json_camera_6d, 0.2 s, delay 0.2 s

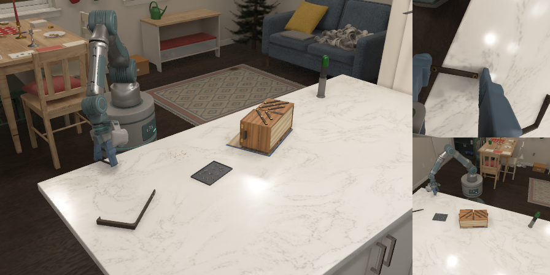R -380 103 1737, 22 92 32, 76 3 -64, 85. Base. Camera 1674, -1 -88 -47
{"arm": {"position": [-0.380, 0.103, 1.737], "rotation": [0.605, -0.385, 0.697, 0.764, 0.035, -0.644], "gripper": 0.085}, "base": [0.000, 0.000, 0.000]}

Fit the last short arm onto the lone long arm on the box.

{"arm": {"position": [-0.379, 0.102, 1.735], "rotation": [0.604, -0.381, 0.700, 0.776, 0.078, -0.626], "gripper": 0.088}, "base": [0.000, 0.000, 0.000]}
